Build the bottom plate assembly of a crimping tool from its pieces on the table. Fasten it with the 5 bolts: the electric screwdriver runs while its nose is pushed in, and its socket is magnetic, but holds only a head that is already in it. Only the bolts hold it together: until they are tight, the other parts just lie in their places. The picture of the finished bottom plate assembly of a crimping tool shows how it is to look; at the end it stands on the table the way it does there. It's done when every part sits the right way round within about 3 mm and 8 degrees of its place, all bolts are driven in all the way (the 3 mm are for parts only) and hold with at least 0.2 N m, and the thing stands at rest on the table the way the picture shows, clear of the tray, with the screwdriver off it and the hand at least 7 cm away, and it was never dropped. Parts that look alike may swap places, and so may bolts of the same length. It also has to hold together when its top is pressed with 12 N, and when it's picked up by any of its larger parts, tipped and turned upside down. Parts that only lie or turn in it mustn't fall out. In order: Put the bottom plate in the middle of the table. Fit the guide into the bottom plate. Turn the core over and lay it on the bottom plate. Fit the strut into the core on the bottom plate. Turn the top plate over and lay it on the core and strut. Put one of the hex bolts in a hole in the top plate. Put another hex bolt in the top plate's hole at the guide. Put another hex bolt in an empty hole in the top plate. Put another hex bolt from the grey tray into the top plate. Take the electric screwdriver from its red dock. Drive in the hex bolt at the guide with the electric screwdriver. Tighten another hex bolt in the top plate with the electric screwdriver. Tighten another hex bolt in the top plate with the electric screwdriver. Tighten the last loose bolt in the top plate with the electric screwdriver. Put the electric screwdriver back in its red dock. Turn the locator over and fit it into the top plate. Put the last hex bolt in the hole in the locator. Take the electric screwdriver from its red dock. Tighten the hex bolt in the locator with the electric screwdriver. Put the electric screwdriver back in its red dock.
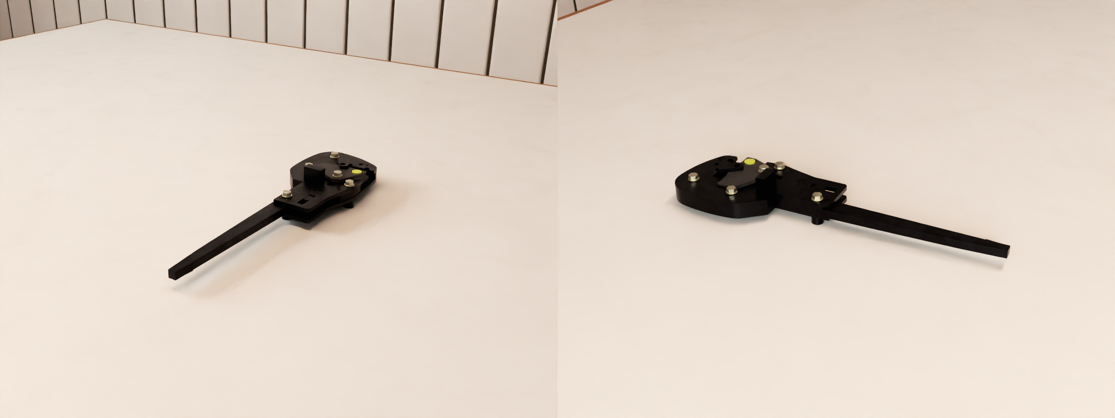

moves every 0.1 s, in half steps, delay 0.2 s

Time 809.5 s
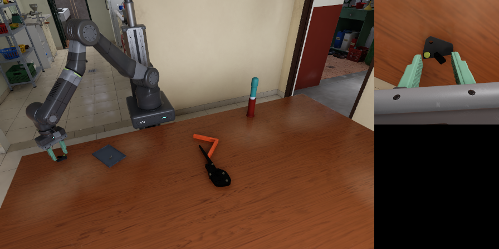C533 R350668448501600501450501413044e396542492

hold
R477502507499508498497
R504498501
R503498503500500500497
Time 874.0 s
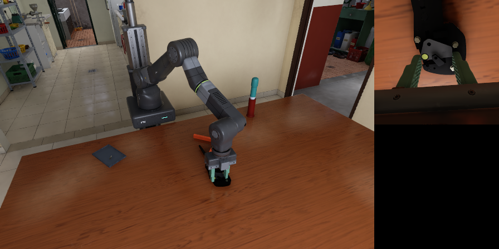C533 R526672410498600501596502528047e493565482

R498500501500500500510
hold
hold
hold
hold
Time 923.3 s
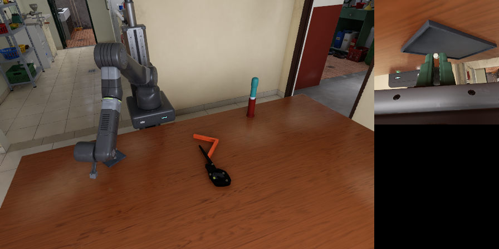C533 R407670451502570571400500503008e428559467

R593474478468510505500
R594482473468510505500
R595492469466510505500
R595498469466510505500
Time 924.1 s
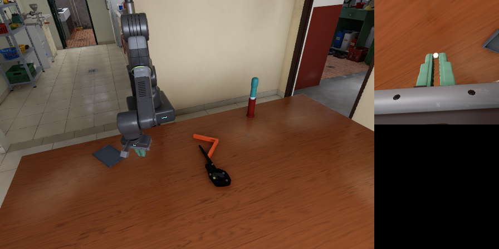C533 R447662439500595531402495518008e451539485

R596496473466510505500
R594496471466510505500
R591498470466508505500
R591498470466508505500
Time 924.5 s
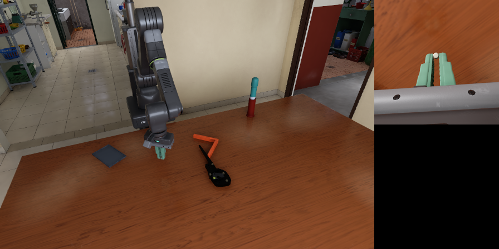C533 R469662433497600506404495527008e464536492

R592500472466510505500
R592500472466510505500
R592500472464508506500
R592500472465508508500
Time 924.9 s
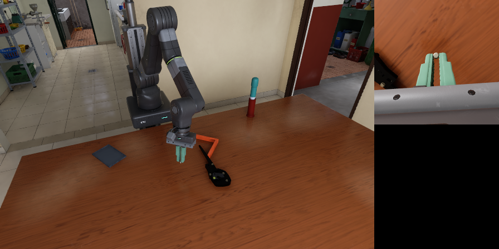C533 R490662426491598481406498535008e476537497

R592500472467510507500
R586502472468510505500
R573506477472508504500
R548514486480504504500
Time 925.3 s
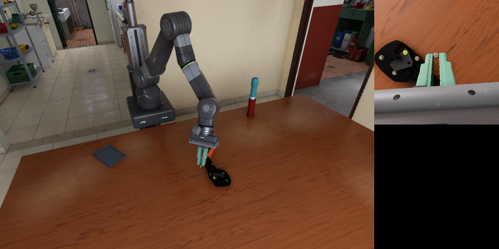C533 R511662420484589457409503541008e489543499

R517520495
R499514498
hold
R496500501
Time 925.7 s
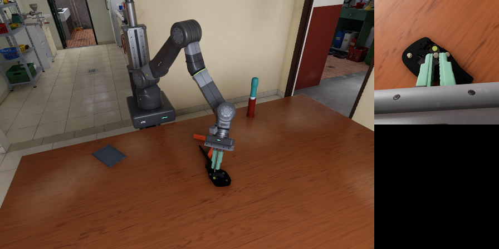C533 R523665416479581446410507544008e497551498

hold
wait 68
R499500502
R499504504502500499500
R499506504
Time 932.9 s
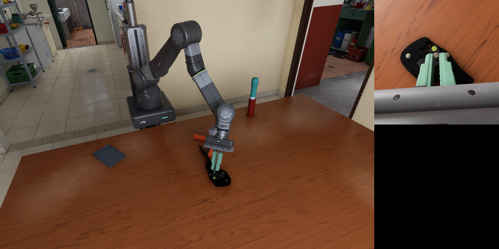C533 R522666416480581446410507544008e498551498

R499506502
R498504501
R498502501
R500500500
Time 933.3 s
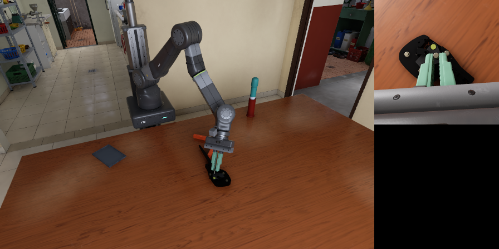C533 R522667417480582446410507544008e498552497

R500500500
hold
R499498504
R497500505
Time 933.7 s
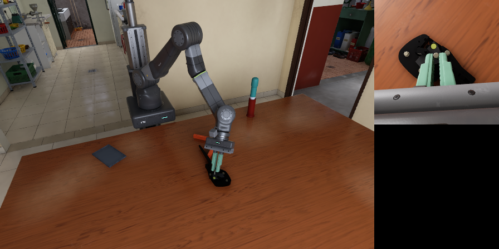C533 R523668416480582446410506544008e498552497

hold
R496500499
R496498499
R498498499
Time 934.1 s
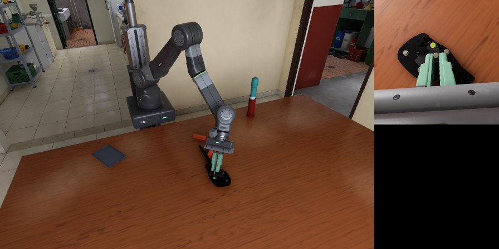C533 R523668417480582446410506544008e498552497

R500498500
R500500500
R501500502
hold
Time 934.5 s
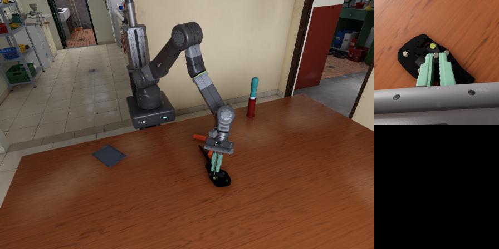C533 R522668417480582446410507544008e498552497

R497500503
hold
R498500501
R498502501
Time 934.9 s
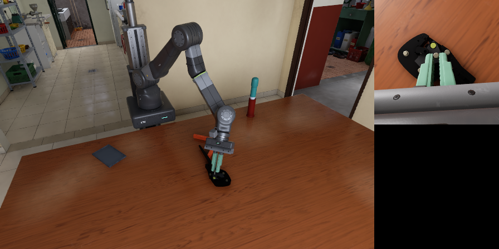C533 R523669417480582446410506544008e499553497

R498504501
hold
R498502501501500498514
R498500501501500498507
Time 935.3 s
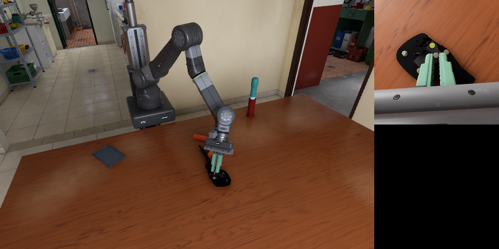C533 R522669417480582446410506544008e499553497

R498500501500500500500
hold
hold
hold
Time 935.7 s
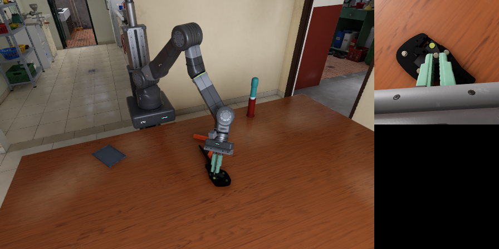C533 R522669417480582447410507544008e498553496

hold
R499498502
hold
hold
hold
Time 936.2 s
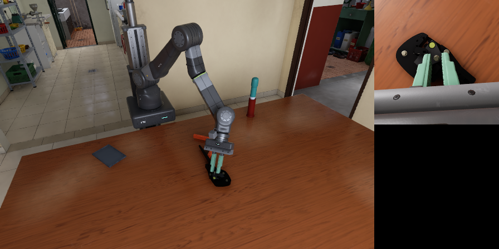C533 R522670417480582447410507544015e499553496

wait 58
R498494501
R498484501
R503472510500498500505
R514458527504492501500
R524452547507484502500
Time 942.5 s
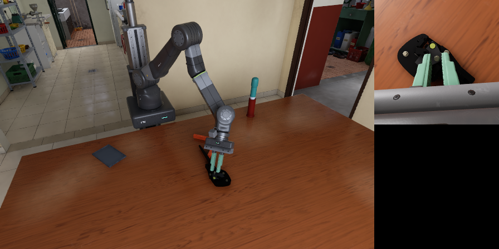C533 R522668417480582447410507544015e498552497

R533452565509478504500
R540456576512476505503
R543458579512474505500
R543458579511474503505
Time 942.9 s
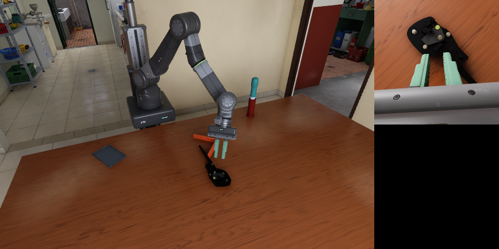C533 R529658428485585449405503532023e497544506

R543456577511474503500
R543456577512474505505
R543456579514474504500
R542454582514474504506
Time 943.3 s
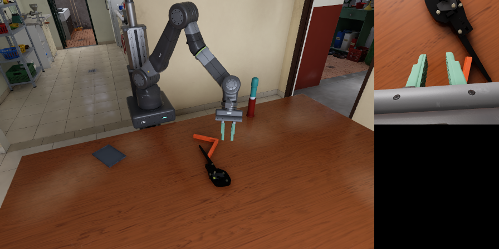C533 R539648446492589454401497512033e495535518

R539454580512476505500
R537456579512476505505
R537460579514474504500
R539460578513474503506
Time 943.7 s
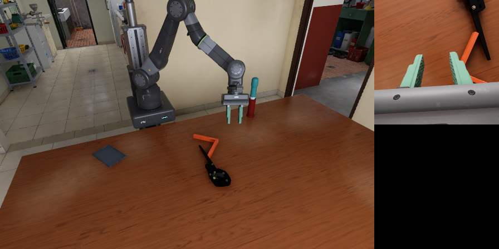C533 R549639464497592462401493492044e493529529

R541458578511474503500
R541454580512474505505
R539452580512474505500
R539452580512474505504
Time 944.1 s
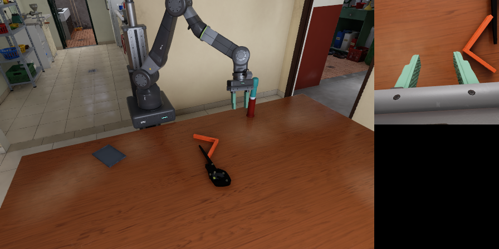C533 R558630481501596470405492471055e490526538

R541456580514474504500
R541460580514474504503
R539460580512474505500
R540462582511474503500
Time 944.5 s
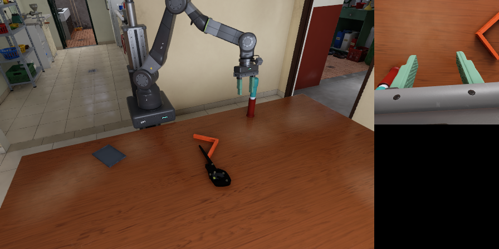C533 R568620499502598480413492451062e489524545

R540466584513474503500
R541476586514474504500
R543486587512474505500
R542494584512476505504
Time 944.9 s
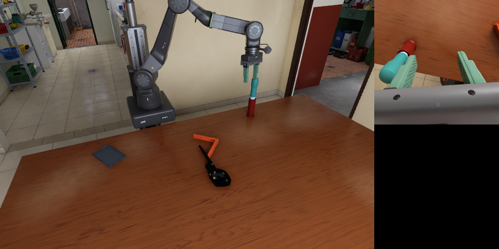C533 R577612518503599490425495434062e491524550

R537498573511478503500
R526500555509482502500
R515500537506488500500
R508498521504494501497
